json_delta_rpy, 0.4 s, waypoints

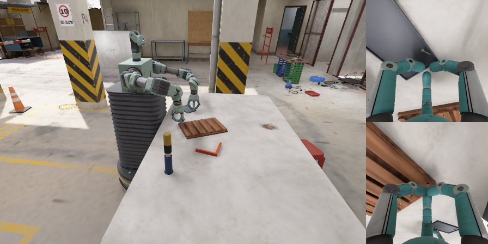R 383 -182 39, 10 9 -99, -67 75 1, 0, tips 0 -9 132, 7 4 131, -6 4 131. L 459 98 17, 0 0 -100, 81 58 0, 12, tips 0 14 133, 12 -7 132, -12 -7 133. Base. Camera 585 -1430 702, -13 88 -47, 99 14 0

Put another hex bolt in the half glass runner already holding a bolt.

{"right": {"position": {"x": -0.2, "y": 0.3, "z": -1.5}, "rotation": {"roll": -0.5, "pitch": 0.6, "yaw": 0.0}, "thumb": {"thumb_x": 0.0, "thumb_y": 1.8, "thumb_z": -1.5}, "index": {"index_x": -4.0, "index_y": -2.6, "index_z": -3.7}, "middle": {"middle_x": 1.1, "middle_y": -1.0, "middle_z": -0.1}}, "left": {"position": {"x": 0.0, "y": 0.3, "z": 0.0}, "thumb": {"thumb_x": 0.0, "thumb_y": 0.1, "thumb_z": 0.1}, "index": {"index_x": 0.7, "index_y": 0.1, "index_z": 0.0}, "middle": {"middle_x": 0.1, "middle_y": 0.0, "middle_z": 0.1}}, "base": {"forward": -0.3, "left": 0.0, "turn_left": 0.0}}
